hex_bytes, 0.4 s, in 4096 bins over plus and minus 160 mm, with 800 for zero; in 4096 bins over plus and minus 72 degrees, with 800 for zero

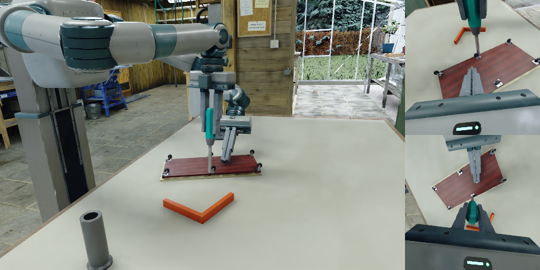R 12 241 814, -7 100 -6, 81 2 -58, 28. L 58 364 875, -26 61 -75, -94 0 33, 2. Base. Camera 1156, -2 30 95, 100 5 0

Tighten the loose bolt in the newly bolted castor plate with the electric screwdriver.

800800800800800800FF9800800800800800800FFF800800800
